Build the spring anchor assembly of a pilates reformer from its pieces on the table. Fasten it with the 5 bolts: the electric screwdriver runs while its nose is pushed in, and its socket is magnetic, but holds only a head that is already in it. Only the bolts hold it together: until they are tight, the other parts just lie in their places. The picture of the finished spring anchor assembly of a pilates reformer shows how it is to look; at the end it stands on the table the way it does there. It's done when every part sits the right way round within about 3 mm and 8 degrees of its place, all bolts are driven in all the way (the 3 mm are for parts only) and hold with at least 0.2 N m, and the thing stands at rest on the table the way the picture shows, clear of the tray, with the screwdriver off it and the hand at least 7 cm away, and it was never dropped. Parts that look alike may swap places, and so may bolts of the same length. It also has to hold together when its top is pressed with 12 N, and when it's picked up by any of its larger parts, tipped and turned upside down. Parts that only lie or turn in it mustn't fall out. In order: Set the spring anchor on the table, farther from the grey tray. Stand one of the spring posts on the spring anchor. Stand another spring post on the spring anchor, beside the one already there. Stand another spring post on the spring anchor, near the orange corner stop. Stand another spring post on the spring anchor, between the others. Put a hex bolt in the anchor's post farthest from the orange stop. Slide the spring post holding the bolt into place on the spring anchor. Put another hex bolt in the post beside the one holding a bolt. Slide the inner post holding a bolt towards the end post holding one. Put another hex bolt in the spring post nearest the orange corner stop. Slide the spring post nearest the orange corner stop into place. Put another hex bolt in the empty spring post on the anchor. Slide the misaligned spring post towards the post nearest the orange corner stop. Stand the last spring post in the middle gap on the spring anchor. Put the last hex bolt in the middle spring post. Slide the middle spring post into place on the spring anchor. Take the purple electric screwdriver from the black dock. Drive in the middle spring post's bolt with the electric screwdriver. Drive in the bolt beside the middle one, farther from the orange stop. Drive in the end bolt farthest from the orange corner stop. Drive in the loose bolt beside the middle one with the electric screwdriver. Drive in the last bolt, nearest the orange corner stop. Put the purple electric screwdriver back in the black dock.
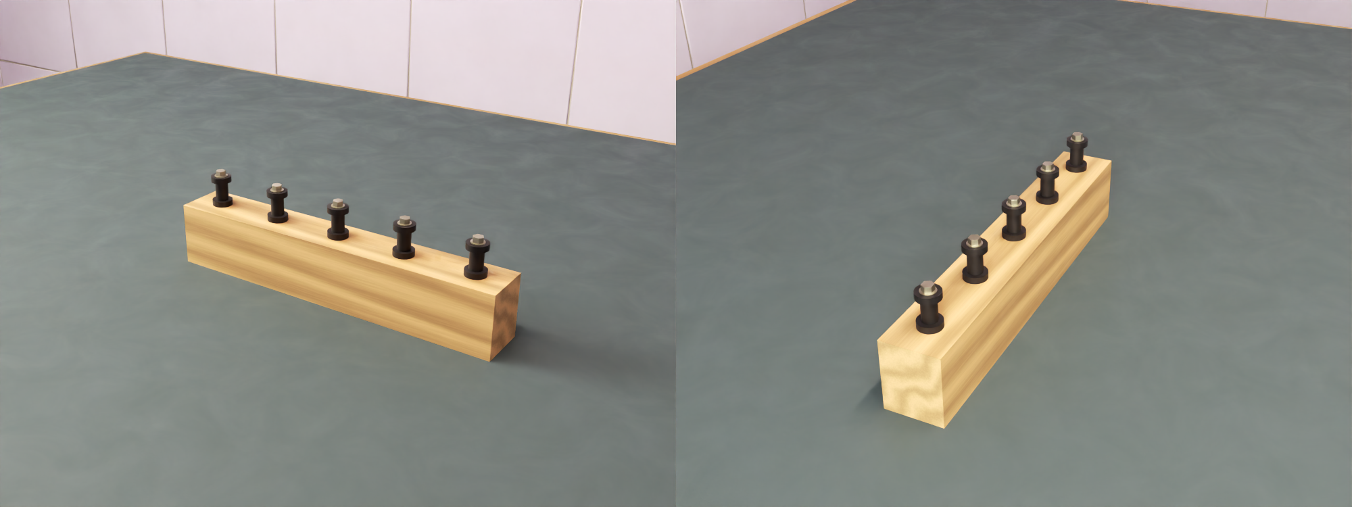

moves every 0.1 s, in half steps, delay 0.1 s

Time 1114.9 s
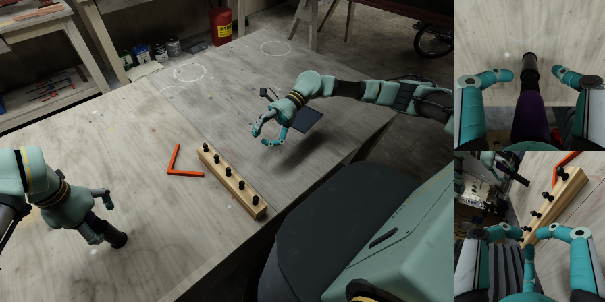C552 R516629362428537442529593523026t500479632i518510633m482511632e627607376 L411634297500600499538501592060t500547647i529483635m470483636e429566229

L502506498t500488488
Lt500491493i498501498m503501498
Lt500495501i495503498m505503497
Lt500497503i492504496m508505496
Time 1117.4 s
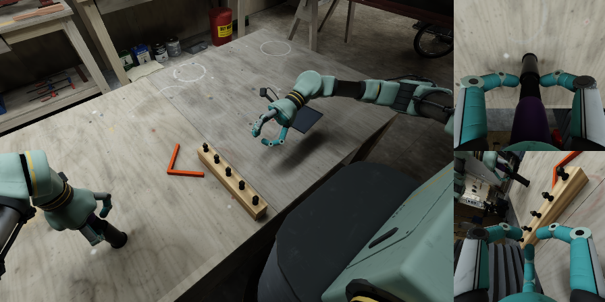C552 R516629362428537442529593523026t500479632i518510633m482511632e627607376 L411635297500600499538501592035t500525632i522487632m478487632e429567229

Lt500497500i496502500m504502500
Lt500502500i496502500m504502500
Li496502500m504503500
Lt500501500i499500500m500501500
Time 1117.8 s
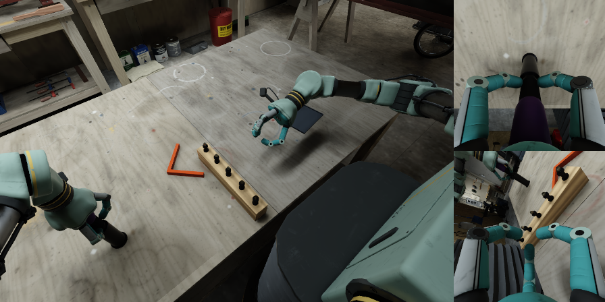C552 R516629362428537442529593523026t500479632i518510633m482511632e627607376 L411635297500600499538501592028t500524632i518490633m482490633e429567229

Lt500497499i497501498m503502498
Lt500495498i494503496m506503496
L502496500t500494498m507503496
Li494503496
Lt500496498
Lm506504496
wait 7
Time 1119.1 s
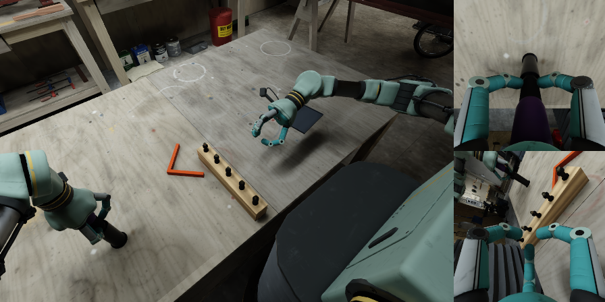C552 R516629362428537442529593523026t500479632i518510633m482511632e627607376 L411635297500600499538501592025t500522632i517490632m483490632e429567229

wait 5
Lm506503497
Rt500504503i500500496m501499496
Rt500511509i499499490m502499489
Rt500515512i497499480m502499481 Lm506503496
Rt500515511i499499480m501499480
Rt500510505i501501486m499501487
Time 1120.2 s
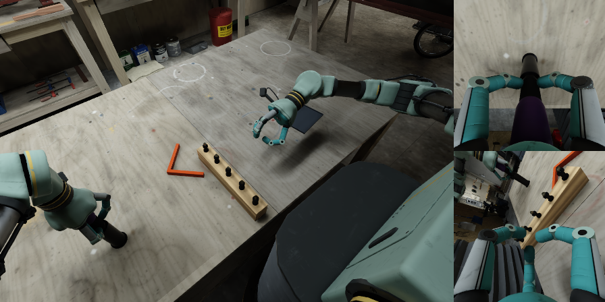C552 R516629362428537442529593523016t500488641i516509622m484509622e627607376 L411635297500600499538501592025t500522632i517490632m483490632e429567229

Ri502501494
Rt500504500m499501498 Li494503497
hold
hold
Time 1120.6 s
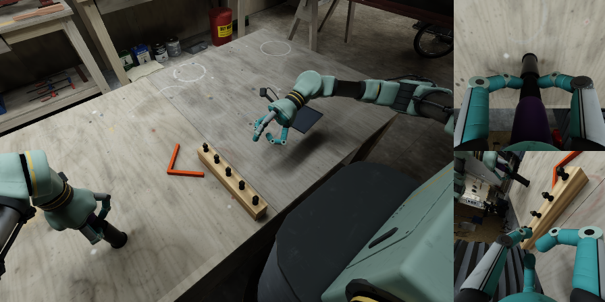C552 R516629362428537442529593523010t500499647i517510609m484510608e627607376 L411635297500600499538501592025t500522632i517490632m483490632e429567229

hold
hold
hold
hold
hold
hold
hold
hold
hold
hold
hold
hold
Lm506503497
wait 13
Li494502497
hold
hold
hold
hold
hold
hold
hold
hold
hold
hold
Li495503497
hold
Lm506502497
hold
hold
hold
hold
hold
hold
hold
hold
hold
hold
hold
hold
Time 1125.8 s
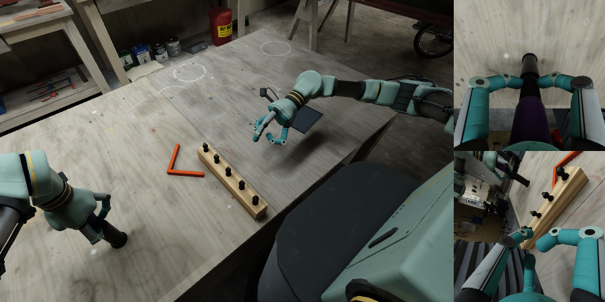C552 R516629362428537442529593523010t500500647i517510609m484510608e627607376 L411635297500600499538501592025t500522632i517490632m483490632e429567229

hold
hold
Lm506503497
Lt500496497i494502497
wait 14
R500500496 L502494498t500494497i491505495m509505494
R494506492 L502490498t500492496i489506493m512506493
R485512484502500500500 L502476498m512506492
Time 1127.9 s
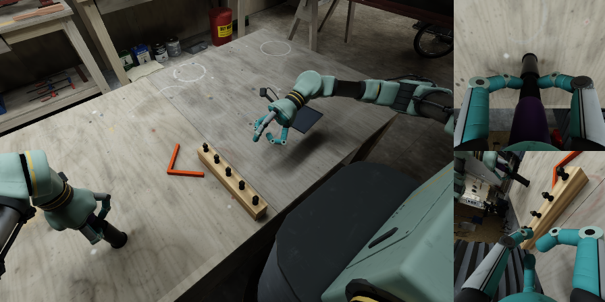C552 R516629362427537442529593523010t500500647i517510609m484510608e626607376 L410635297500600499538501592024t500521632i516490632m483490632e429567229

R477518479 L502456498
R473520475 L502428498
R473520475 L504402498
R477516481 L504378500
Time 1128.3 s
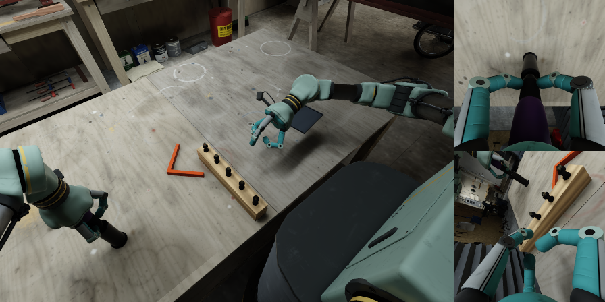C552 R513632359428537442529593523010t500500647i517510609m484510608e624608376 L410631297500600499538501592024t500521632i516490632m483490632e429564229

R488510488 L504360502
L510358506
L524372511i489506492
R502498498 L549400520
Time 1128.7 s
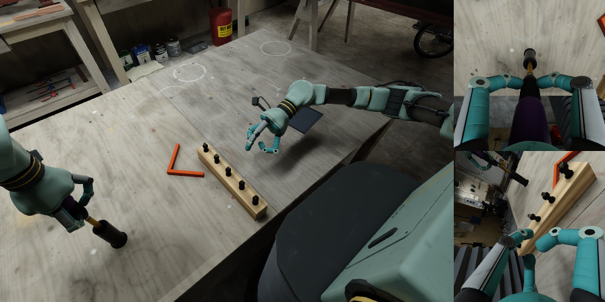C552 R510634357428538442529593523010t500500647i517510609m484510608e621610375 L410612297500600500538500592024t500521632i516490632m483490632e430555229

L577434533
L602464547
L616484560
L624496568
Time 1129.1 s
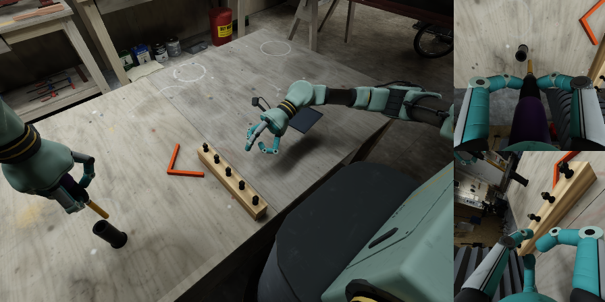C552 R510634357428538442529593523010t500500647i517510609m484510608e621610375 L419600301500600500538500592024t500521632i516490632m483490632e431549232

L628504570
L630508570
L632510570
L632510570
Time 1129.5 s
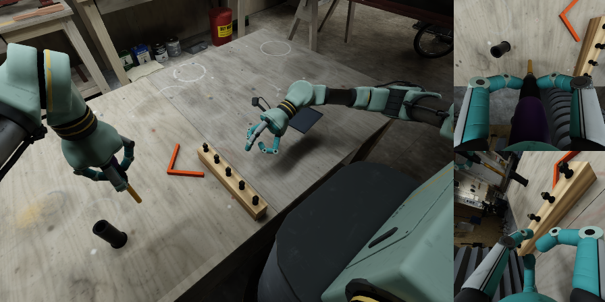C552 R510634357428538442529593523010t500500647i517510609m484510608e621610375 L438600312500600499538501592024t500521632i516490632m483490632e431549242

L630508568
L628508568
L628510566
L628512568
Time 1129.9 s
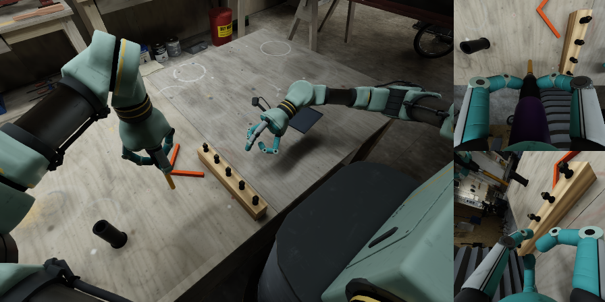C552 R510634357428538442529593523010t500500647i517510609m484510608e621610375 L458602322500600499538501592024t500521632i516490632m483490632e434550257

L628514568
L622514568
L612518566
L596520561
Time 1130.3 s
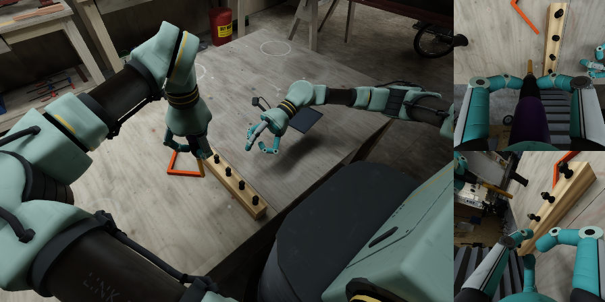C552 R510634357428537442529593523010t500500647i517510609m484510608e621610375 L477605333500600499538501592024t500521632i516490632m483490632e441552273

L576522551
L553520538
L533516523
L518510509
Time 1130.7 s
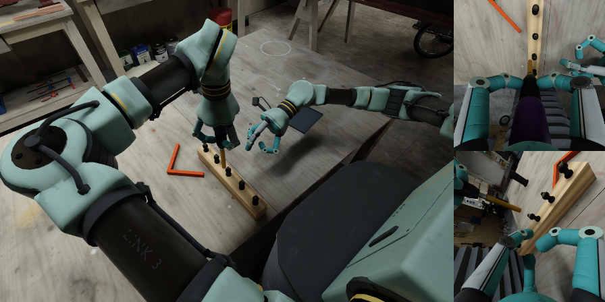C552 R510634357428537442529593523010t500500647i517510609m484510608e621610375 L490609341500600499538501592024t500521632i516490632m483490632e448554286

L508504502
hold
hold
hold
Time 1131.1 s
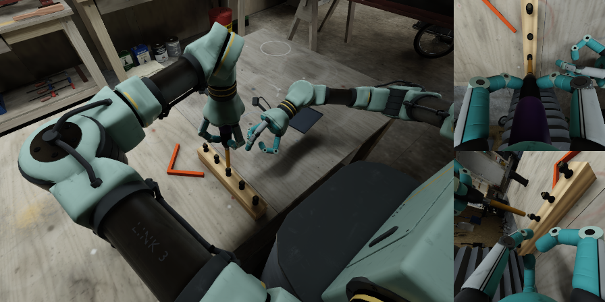C552 R510634357428537442529593523010t500500647i517510609m484510608e621610375 L493610343500600499538501592024t500521632i516490632m483490632e450555288

hold
hold
hold
hold
hold
hold
hold
hold
hold
hold
hold
hold
hold
hold
hold
hold
hold
hold
hold
hold
hold
hold
hold
hold
hold
hold
hold
hold
hold
hold
hold
hold
hold
hold
hold
hold
hold
hold
hold
hold
hold
hold
hold
hold
hold
hold
Li489507492
hold
hold
hold
hold
hold
hold
hold
hold
hold
hold
hold
hold
hold
hold
hold
hold
hold
hold
hold
hold
hold
hold
hold
hold
hold
hold
hold
hold
hold
hold
hold
hold
hold
hold
hold
hold
hold
hold
hold
hold
hold
hold
hold
hold
hold
hold
hold
hold
hold
hold
hold
hold
Lm511507493
hold
hold
hold
hold
hold
hold
hold
hold
hold
Lm511506493
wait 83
Lt500493496
hold
hold
Li488506492
hold
